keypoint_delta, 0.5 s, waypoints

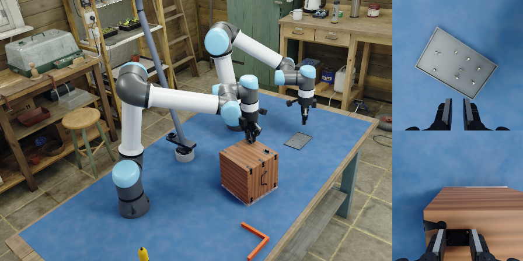R 158 950 1391, 1 100 1, 58 0 -81, 28. L 470 1047 1649, 0 100 0, 18 0 98, 13. Camera 1183, -5 54 84, 100 10 0

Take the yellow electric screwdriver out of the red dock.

R469476458474499520527499481
